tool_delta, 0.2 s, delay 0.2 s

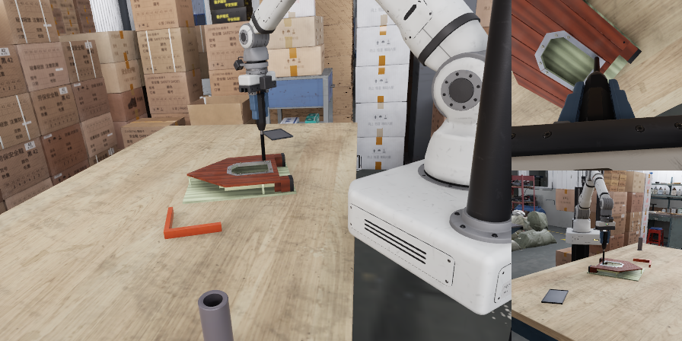R -5 232 1123, 0 100 0, 72 0 70, 30. Base. Camera 427, -3 34 94, 100 8 0

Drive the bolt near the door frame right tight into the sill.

R491502493500500503470 B500500500
